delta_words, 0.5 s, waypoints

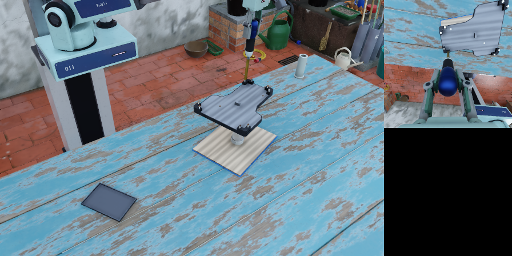R 198 483 1063, -3 100 2, -72 -1 -70, 34. Base. Camera 878, 0 65 76, 100 0 0

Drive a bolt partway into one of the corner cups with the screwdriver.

R down 5 tipright 1 close 34
